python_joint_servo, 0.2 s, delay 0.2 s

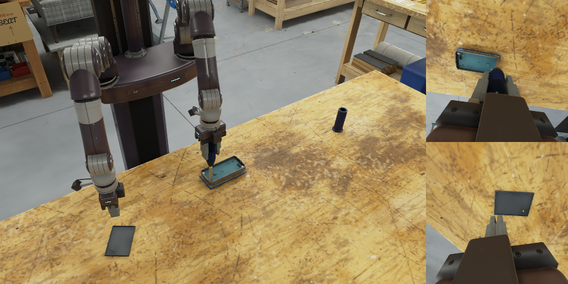R joints 20 69 -12 101 1 23 -92, 468 -335 853, -1 1 -100, 94 -33 -2, 4. L joints -21 41 21 85 0 33 21, 469 32 932, 0 0 -100, 0 -100 0, 37. Torso joints 778. Base. Camera 1256 -453 1767, -65 41 -65, 53 85 0
right.servo_j([0.349, 1.205, -0.213, 1.762, 0.016, 0.393, -1.598])
right.gripper.move(0.004)
left.servo_j([-0.366, 0.714, 0.367, 1.488, 0.001, 0.570, 0.363])
left.gripper.move(0.037)
torso.move(0.778)
base.move(0.000, 0.000, 0.000)

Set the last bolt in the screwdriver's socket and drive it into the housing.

right.servo_j([0.408, 1.482, -0.268, 1.315, -0.002, 0.608, -1.935])
right.gripper.move(0.007)
left.servo_j([-0.365, 0.721, 0.372, 1.488, 0.002, 0.558, 0.361])
left.gripper.move(0.027)
